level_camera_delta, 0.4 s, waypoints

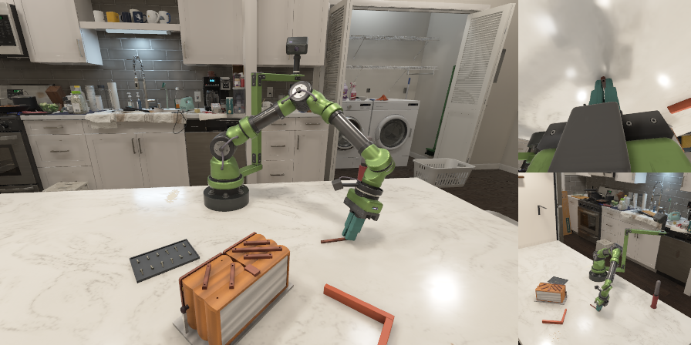R 258 399 614, -27 96 -5, 20 0 -98, 7. Camera 417, 0 33 94, 100 0 0

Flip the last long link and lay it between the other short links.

R500498500500500500513
